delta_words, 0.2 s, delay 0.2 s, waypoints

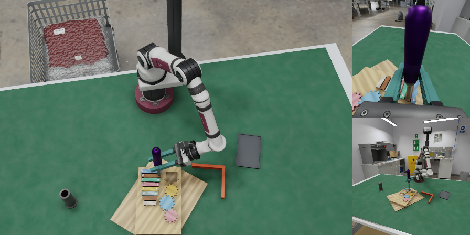R -95 1351 588, -92 35 -17, -18 0 98, 30. Camera 1504, -1 87 50, 100 1 0

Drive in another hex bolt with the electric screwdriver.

R tipaway 0 close 30
